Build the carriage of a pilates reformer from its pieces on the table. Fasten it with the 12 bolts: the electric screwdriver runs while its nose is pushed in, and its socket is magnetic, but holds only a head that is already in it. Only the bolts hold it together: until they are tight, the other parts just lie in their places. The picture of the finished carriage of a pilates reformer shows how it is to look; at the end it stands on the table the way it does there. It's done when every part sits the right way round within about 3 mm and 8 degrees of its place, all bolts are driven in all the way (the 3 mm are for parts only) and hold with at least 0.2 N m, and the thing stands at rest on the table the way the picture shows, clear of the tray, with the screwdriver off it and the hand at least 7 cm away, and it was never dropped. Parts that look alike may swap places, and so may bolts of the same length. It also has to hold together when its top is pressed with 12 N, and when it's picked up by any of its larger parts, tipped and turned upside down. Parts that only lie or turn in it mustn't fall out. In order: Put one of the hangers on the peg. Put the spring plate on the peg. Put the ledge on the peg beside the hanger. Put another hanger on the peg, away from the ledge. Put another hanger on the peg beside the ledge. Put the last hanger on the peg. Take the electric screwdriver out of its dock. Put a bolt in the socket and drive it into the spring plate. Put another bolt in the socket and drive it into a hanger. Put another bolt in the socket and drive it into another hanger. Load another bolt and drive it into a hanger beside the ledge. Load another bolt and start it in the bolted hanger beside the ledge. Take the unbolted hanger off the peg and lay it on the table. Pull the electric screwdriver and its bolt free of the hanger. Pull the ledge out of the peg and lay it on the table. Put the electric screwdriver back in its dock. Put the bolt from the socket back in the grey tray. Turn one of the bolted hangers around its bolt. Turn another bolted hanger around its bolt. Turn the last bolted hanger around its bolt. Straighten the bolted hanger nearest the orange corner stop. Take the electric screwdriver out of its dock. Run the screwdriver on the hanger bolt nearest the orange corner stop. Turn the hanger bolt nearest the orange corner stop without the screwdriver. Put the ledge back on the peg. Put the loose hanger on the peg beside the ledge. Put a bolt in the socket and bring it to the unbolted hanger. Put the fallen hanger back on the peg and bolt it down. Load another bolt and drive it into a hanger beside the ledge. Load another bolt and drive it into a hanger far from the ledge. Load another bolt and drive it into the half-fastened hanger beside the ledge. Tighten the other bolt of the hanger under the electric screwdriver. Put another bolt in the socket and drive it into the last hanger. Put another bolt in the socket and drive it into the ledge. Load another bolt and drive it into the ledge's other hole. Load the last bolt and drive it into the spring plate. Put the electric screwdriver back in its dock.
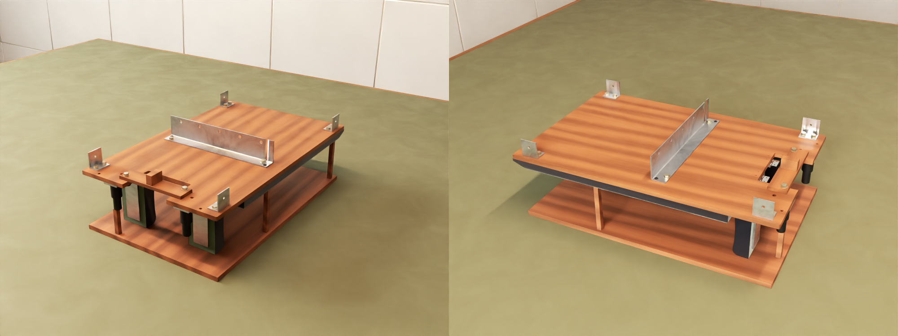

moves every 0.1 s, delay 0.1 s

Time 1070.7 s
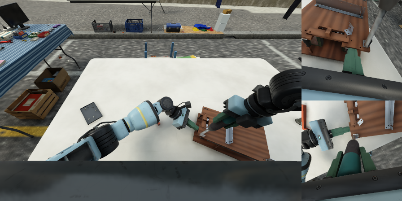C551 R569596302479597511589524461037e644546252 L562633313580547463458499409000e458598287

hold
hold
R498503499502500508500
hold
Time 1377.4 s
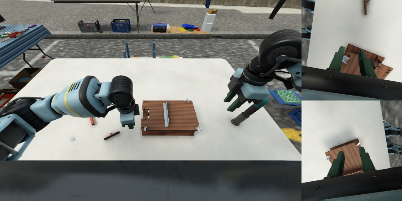C552 R573590309500600499496499400034e634541264 L481617306499600499494501600034e407575293

R483540495500475501500 L535509501500521499500
R485541496500476501500 L527512500500514500500
R486542496501478501500 L516512500500508500500
R486542496501481501500e493514508 L507509500
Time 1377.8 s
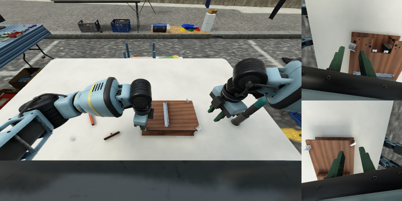C552 R564612308499600499535500407034e631550269 L492624306499600498518502598034e417578295

R488538496500485500500 L501506501
R491531497500490500500 L500504500
R495522498500495500500
R499512500
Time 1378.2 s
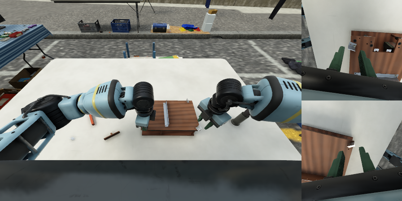C552 R562622306500600499546499411034e629554271 L493624306499600499518501598034e418577296

R500506500
R500503500 L500500500
R500502500
hold
